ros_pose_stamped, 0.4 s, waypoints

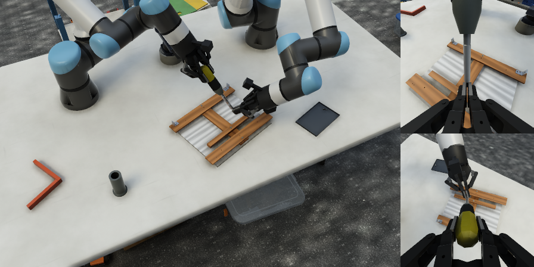R 398 -27 251, 36 42 -83, 60 -79 -14, 33. L 476 66 109, -48 -57 -67, -76 65 0, 2. Camera 1210 -422 1073, -56 26 -78, 43 90 -1
right_pose: {position: {x: 0.3981, y: -0.0271, z: 0.2509}, orientation: {x: -0.914, y: -0.285, z: -0.245, w: 0.155}}
right_gripper: {position: 0.0334}
left_pose: {position: {x: 0.4762, y: 0.0656, z: 0.1087}, orientation: {x: 0.385, y: -0.829, z: 0.171, w: 0.368}}
left_gripper: {position: 0.0019}

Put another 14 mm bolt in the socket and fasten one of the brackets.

right_pose: {position: {x: 0.3979, y: -0.0273, z: 0.2518}, orientation: {x: -0.914, y: -0.285, z: -0.246, w: 0.154}}
right_gripper: {position: 0.0222}
left_pose: {position: {x: 0.4762, y: 0.0656, z: 0.1077}, orientation: {x: 0.385, y: -0.829, z: 0.171, w: 0.368}}
left_gripper: {position: 0.0204}
